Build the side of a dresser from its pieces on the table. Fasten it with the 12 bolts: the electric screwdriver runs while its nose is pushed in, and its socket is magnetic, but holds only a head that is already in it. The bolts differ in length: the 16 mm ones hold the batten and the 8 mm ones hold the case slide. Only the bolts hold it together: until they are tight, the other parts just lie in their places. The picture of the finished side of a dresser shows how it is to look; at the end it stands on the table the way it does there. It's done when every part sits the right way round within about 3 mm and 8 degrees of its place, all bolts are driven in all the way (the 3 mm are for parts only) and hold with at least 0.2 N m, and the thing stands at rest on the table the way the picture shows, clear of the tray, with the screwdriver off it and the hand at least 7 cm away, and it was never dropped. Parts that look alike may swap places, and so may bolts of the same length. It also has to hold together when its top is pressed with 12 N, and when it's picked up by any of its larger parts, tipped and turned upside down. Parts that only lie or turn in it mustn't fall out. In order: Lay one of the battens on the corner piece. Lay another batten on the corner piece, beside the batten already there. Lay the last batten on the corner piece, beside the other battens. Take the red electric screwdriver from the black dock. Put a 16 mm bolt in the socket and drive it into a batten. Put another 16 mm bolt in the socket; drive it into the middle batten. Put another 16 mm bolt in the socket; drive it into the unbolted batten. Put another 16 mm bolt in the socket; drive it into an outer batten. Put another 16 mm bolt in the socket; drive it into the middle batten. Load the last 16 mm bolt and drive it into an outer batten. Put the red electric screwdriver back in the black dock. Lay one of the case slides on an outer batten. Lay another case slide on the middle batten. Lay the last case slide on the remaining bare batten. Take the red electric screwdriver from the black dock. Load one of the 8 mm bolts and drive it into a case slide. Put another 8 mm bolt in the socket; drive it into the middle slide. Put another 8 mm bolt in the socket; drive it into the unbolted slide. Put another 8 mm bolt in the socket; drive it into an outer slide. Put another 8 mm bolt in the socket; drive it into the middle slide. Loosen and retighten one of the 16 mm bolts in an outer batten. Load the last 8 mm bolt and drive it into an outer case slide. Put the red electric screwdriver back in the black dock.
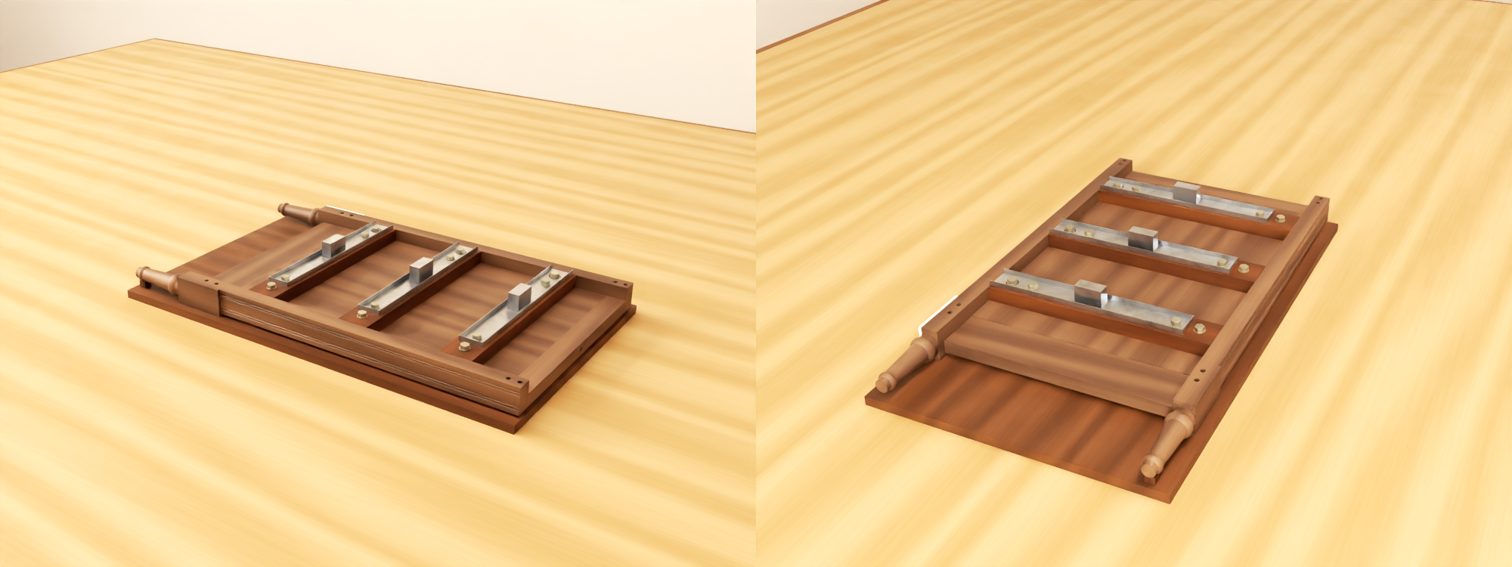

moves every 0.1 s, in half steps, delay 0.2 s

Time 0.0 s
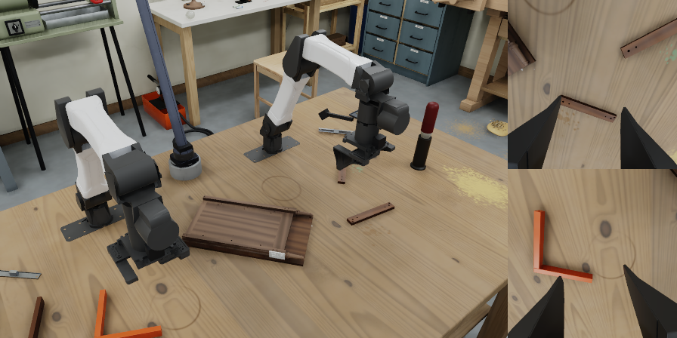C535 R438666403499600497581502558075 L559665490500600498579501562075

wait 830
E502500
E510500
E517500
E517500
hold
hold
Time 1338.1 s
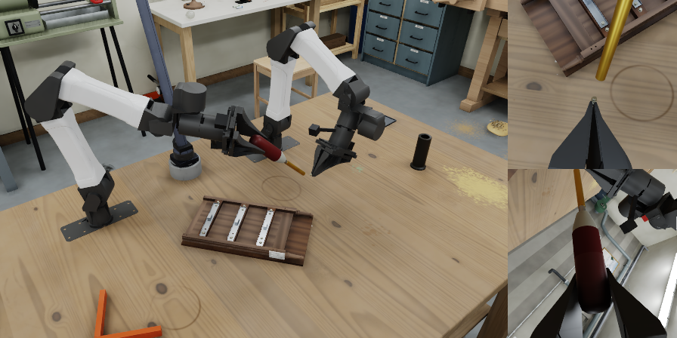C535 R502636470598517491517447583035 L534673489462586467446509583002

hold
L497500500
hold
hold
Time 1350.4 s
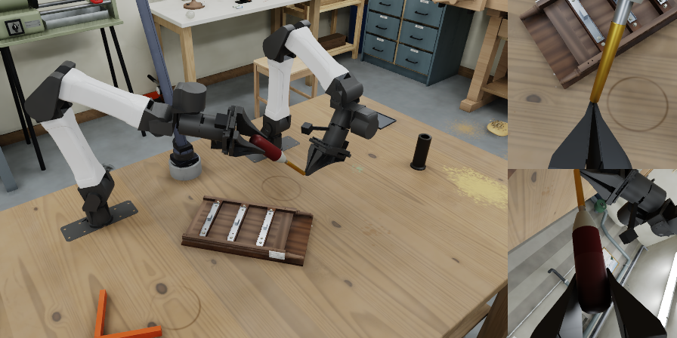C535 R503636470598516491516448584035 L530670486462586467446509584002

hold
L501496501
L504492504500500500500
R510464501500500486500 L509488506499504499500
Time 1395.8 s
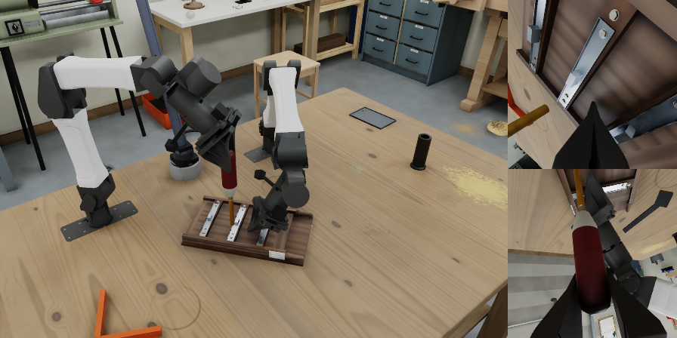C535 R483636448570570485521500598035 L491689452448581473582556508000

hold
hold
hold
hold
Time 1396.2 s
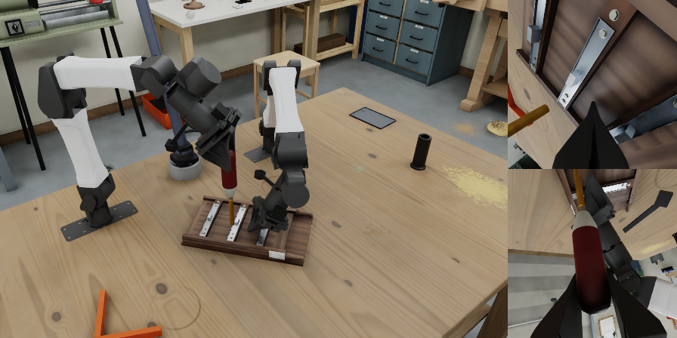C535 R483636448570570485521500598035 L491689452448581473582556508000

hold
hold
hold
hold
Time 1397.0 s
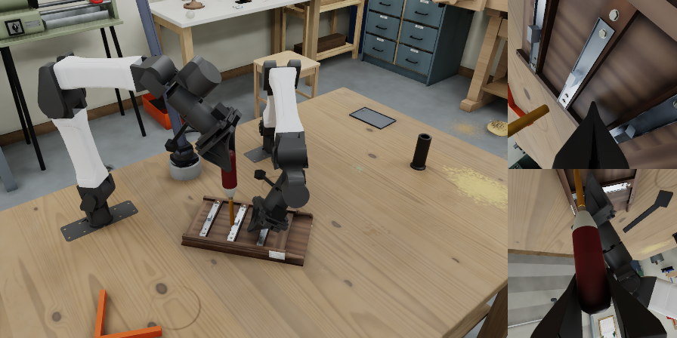C535 R483636448570570485521500598035 L491689452448581473582556508000

hold
hold
hold
hold
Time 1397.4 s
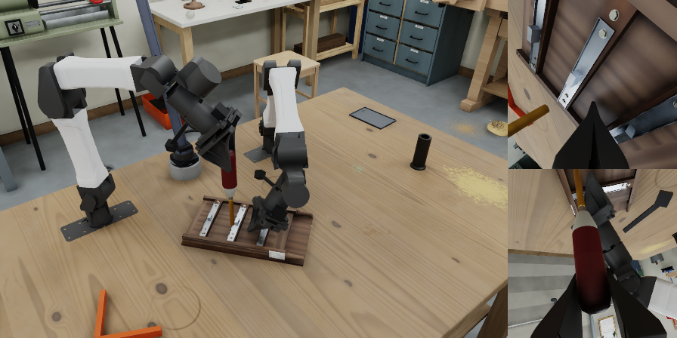C535 R483636448570570485521500598035 L491689452448581473582556508000

hold
hold
hold
hold
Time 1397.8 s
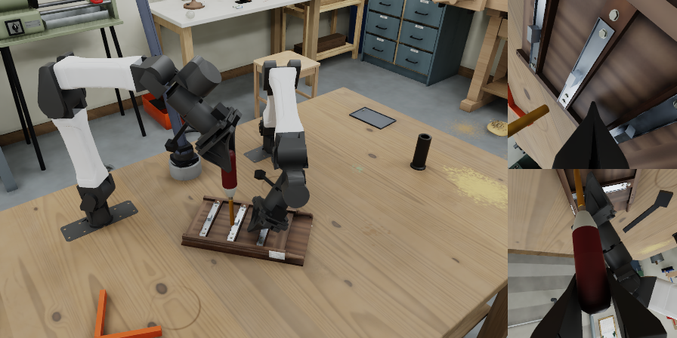C535 R483636448570570485521500598035 L491689452448581473582556508000

hold
hold
hold
hold
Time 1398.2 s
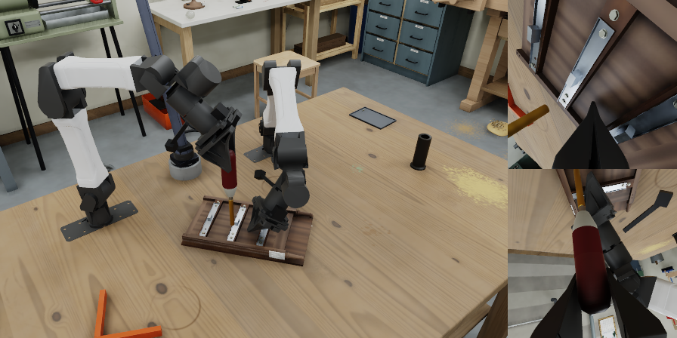C535 R483636448570570485521500598035 L491689452448581473582556508000

hold
hold
hold
hold
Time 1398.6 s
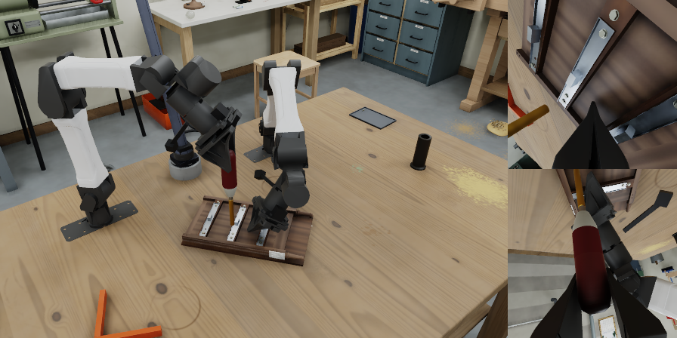C535 R483636448570570485521500598035 L491689452448581473582556508000

hold
hold
hold
hold
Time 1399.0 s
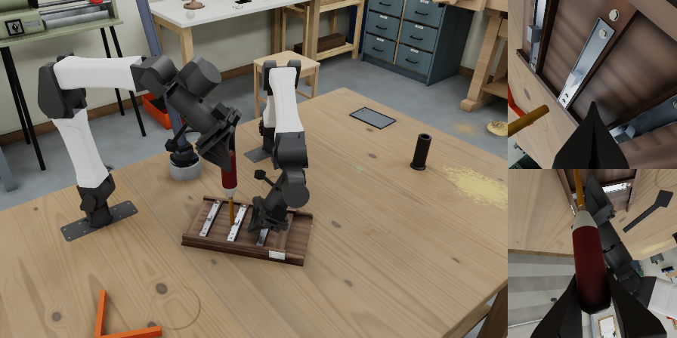C535 R483636448570570485521500598035 L491689452448581473582556508000

hold
hold
hold
hold
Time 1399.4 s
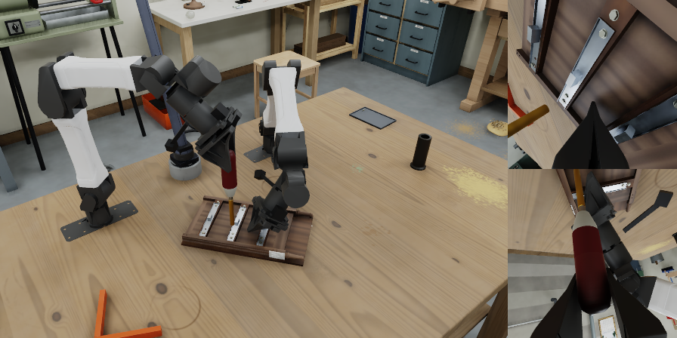C535 R483636448570570485522500598035 L491689452448581473582556508000

hold
hold
hold
hold
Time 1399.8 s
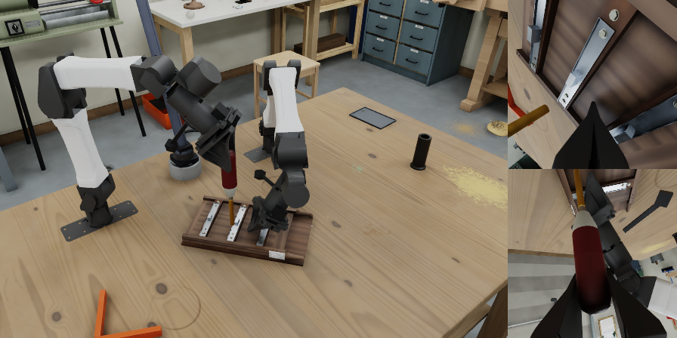C535 R483636448570570485522500598035 L491689452448581473582556508000

hold
hold
hold
hold
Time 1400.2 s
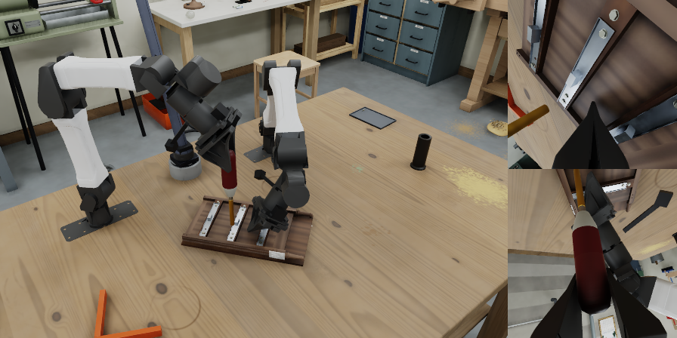C535 R483636448570570485522500598035 L491689452448581473582556508000

hold
hold
hold
hold
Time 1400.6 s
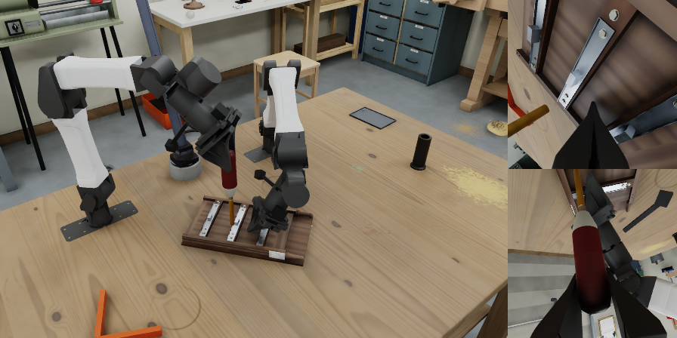C535 R483636448570570485522500598035 L491689452448581473582556508000

hold
hold
hold
hold
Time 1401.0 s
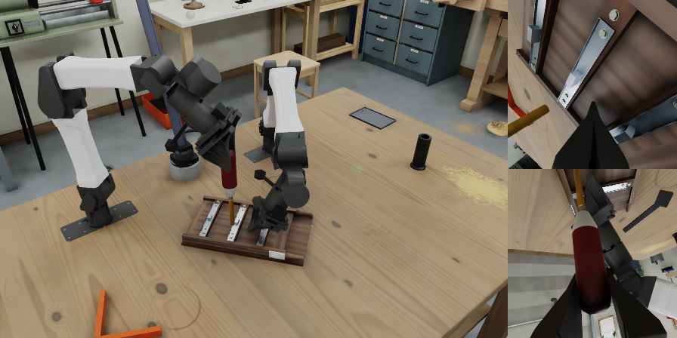C535 R483636448570570485522500598035 L491689452448581473582556508000

hold
hold
hold
hold
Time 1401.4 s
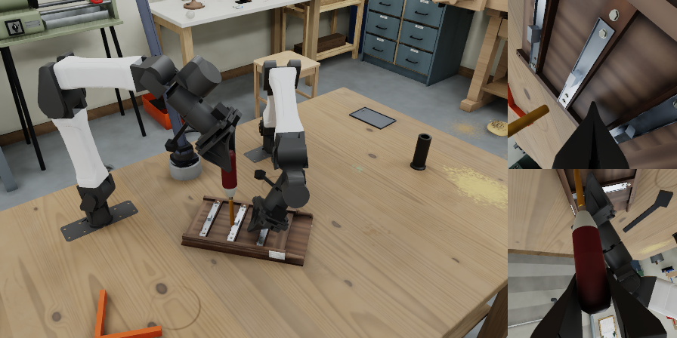C535 R483636448570570485522500598035 L491689452448581473582556508000

hold
hold
hold
hold
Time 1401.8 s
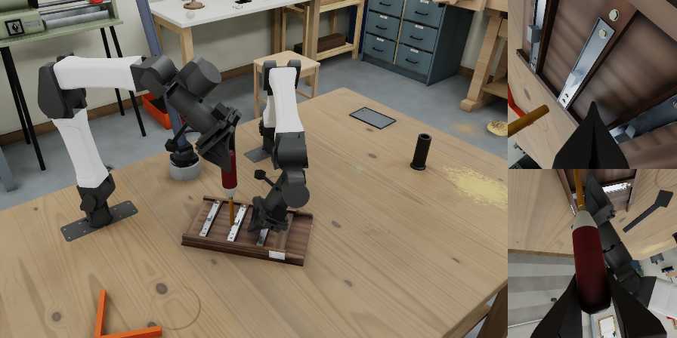C535 R483636448570570485522500598035 L491689452448581473582556508000

hold
hold
hold
hold
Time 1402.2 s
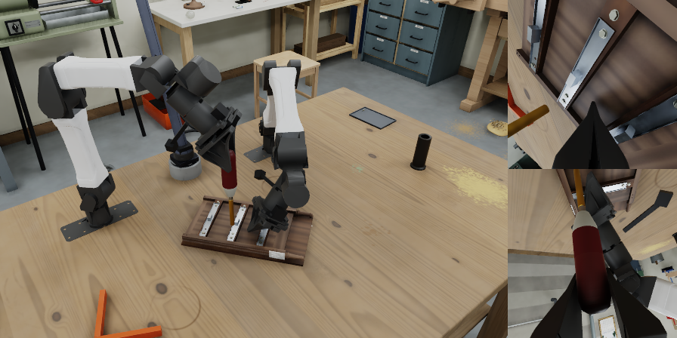C535 R483636448570570485522500598035 L491689452448581473582556508000

hold
hold
hold
hold
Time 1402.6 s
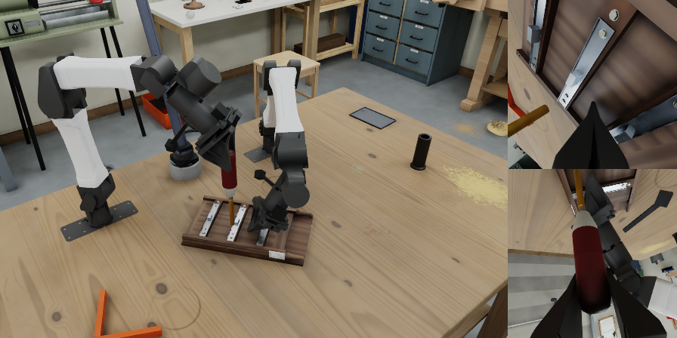C535 R483636448570570485522500598035 L491689452448581473582556508000

hold
hold
hold
hold
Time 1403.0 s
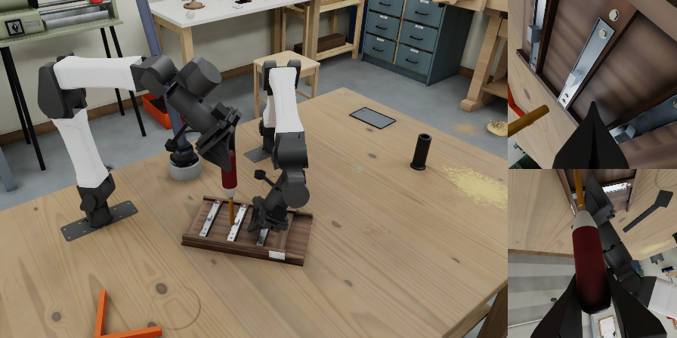C535 R483636448570570485522500598035 L491689452448581473582556508000

hold
hold
hold
hold
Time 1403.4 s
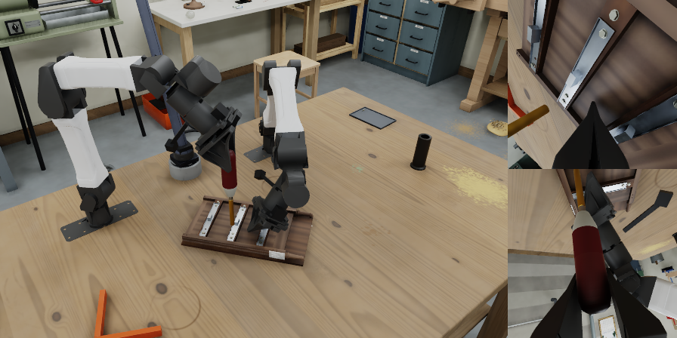C535 R483636448570570485522500598035 L491689452448581473582556508000

hold
hold
hold
hold
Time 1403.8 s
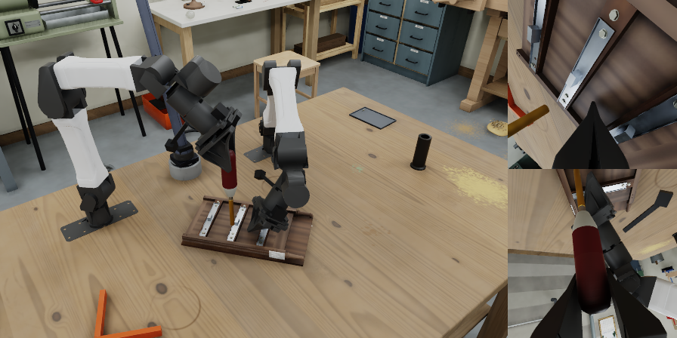C535 R483636448570570485522500598035 L491689452448581473582556508000

hold
hold
hold
hold
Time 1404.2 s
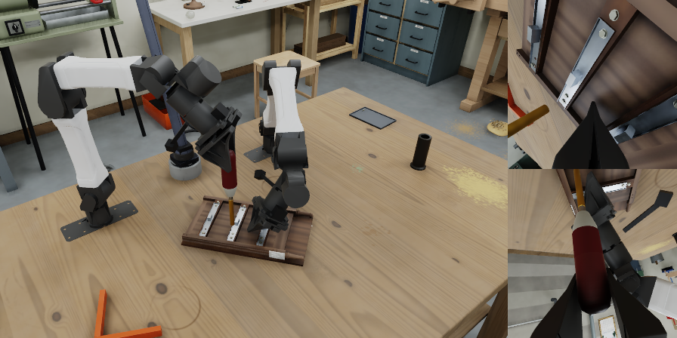C535 R483636448570570485522500598035 L491689452448581473582556508000

hold
hold
hold
hold
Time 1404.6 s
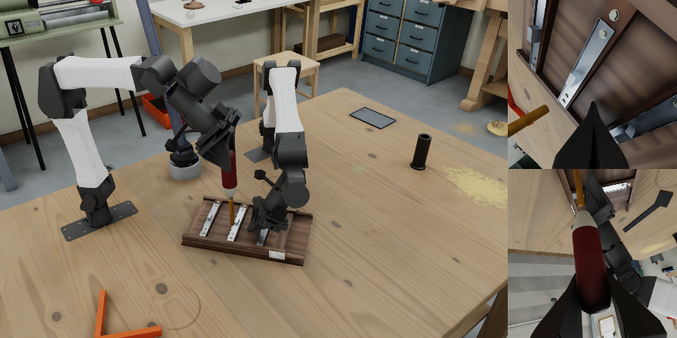C535 R483636448570570485522500598035 L491689452448581473582556508000

hold
hold
hold
hold
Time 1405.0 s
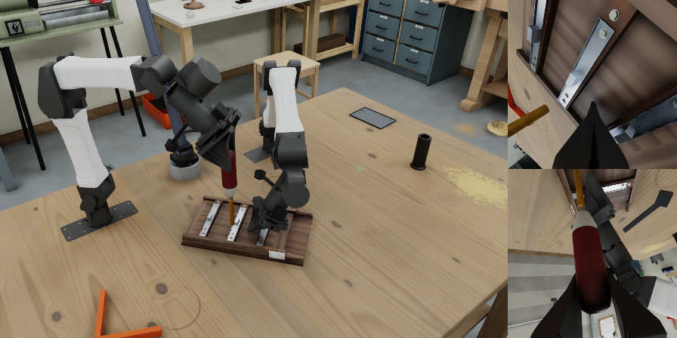C535 R483636448570570485522500598035 L491689452448581473582556508000

hold
hold
hold
hold
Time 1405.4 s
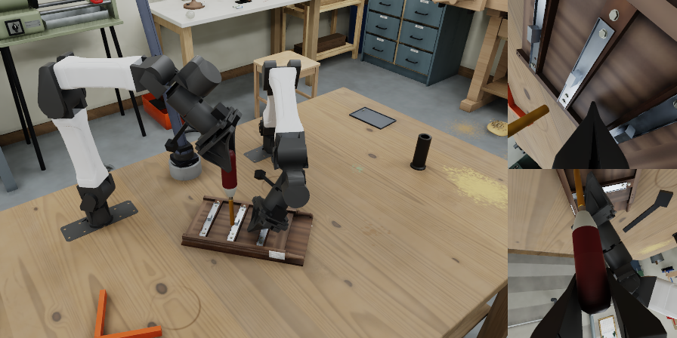C535 R483636448570570485522500598035 L491689452448581473582556508000

hold
hold
hold
hold
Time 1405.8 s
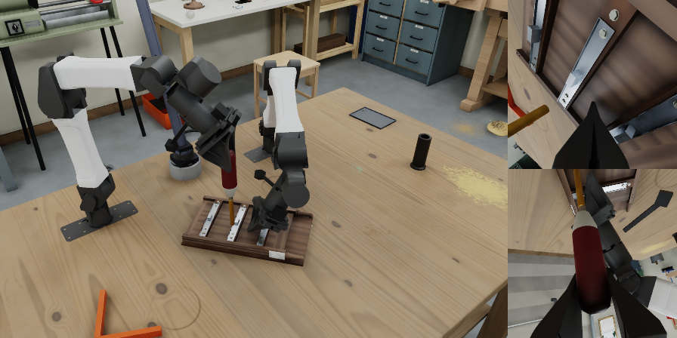C535 R483636448570570485522500598035 L491689452448581473582556508000

hold
hold
hold
hold
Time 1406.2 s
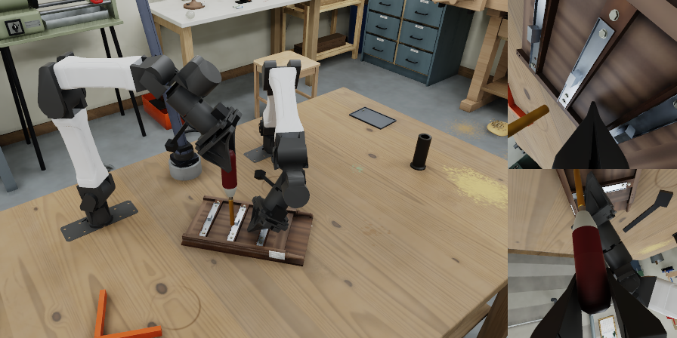C535 R483636448570570485522500598035 L491689452448581473582556508000

hold
hold
hold
hold
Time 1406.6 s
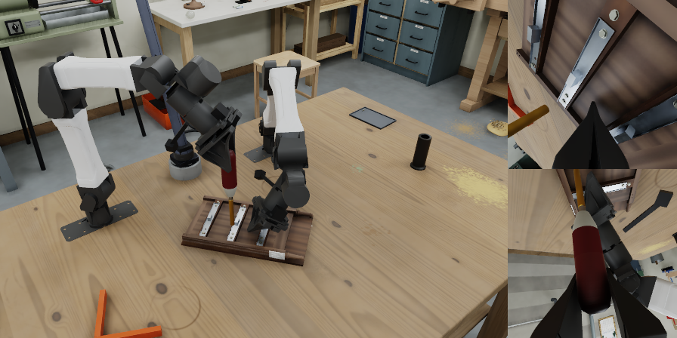C535 R483636448570570485522500598035 L491689452448581473582556508000

hold
hold
hold
hold
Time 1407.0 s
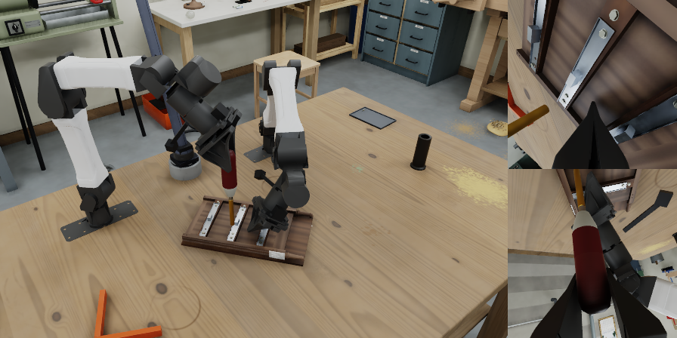C535 R483636448570570485522500598035 L491689452448581473582556508000

hold
hold
hold
hold
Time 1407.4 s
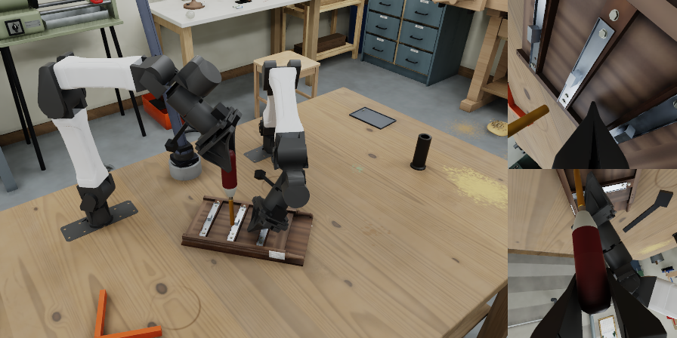C535 R483636448570570485522500598035 L491689452448581473582556508000

hold
hold
hold
hold
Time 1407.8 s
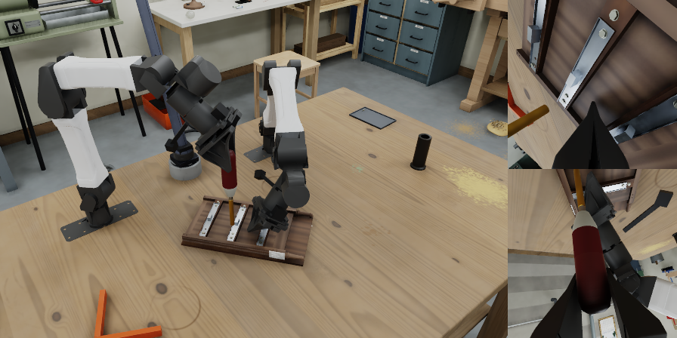C535 R483636448570570485522500598035 L491689452448581473582556508000

hold
hold
hold
hold
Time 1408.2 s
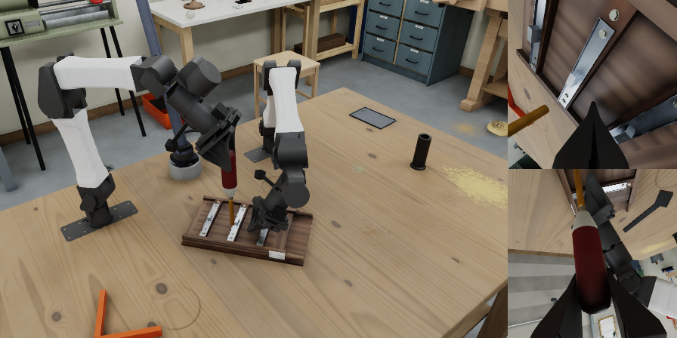C535 R483636448570570485522500598035 L491689452448581473582556508000

hold
hold
hold
hold
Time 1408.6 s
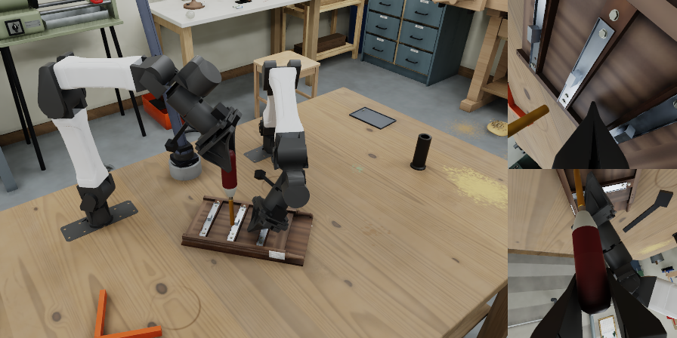C535 R483636448570570485522500598035 L491689452448581473582556508000

hold
hold
hold
hold
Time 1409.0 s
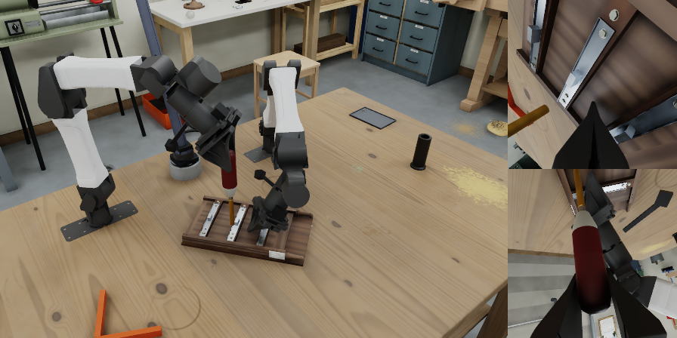C535 R483636448570570485522500598035 L491689452448581473582556508000

hold
hold
hold
hold
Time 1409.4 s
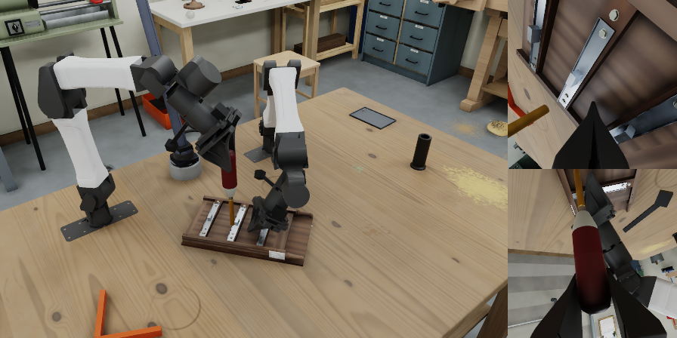C535 R483636448570570485522500598035 L491689452448581473582556508000

hold
hold
hold
hold
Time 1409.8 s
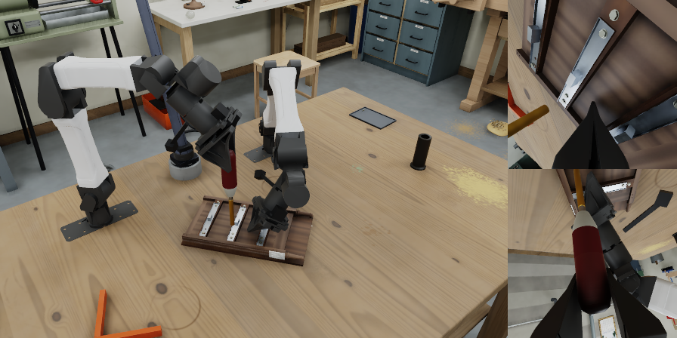C535 R483636448570570485522500598035 L491689452448581473582556508000

hold
hold
hold
hold
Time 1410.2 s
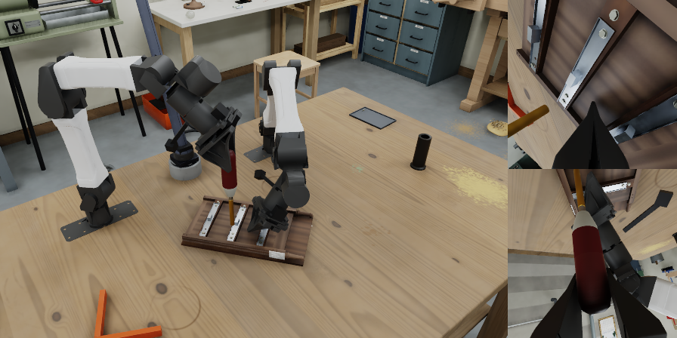C535 R483636448570570485522500598035 L491689452448581473582556508000

hold
hold
hold
hold
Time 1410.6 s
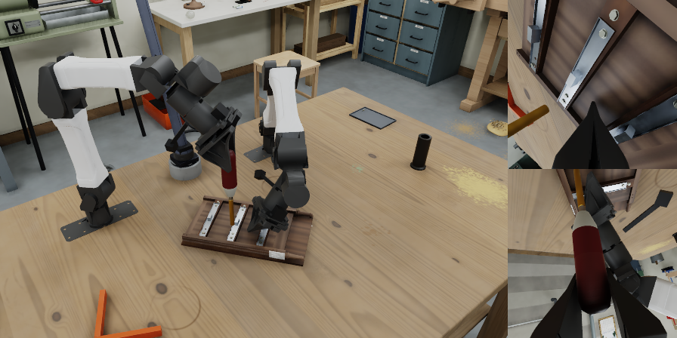C535 R483636448570570485522500598035 L491689452448581473582556508000

hold
hold
hold
hold
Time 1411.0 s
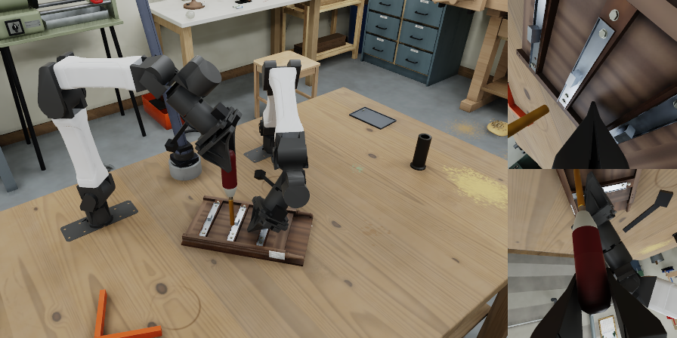C535 R483636448570570485522500598035 L491689452448581473582556508000

hold
hold
hold
hold
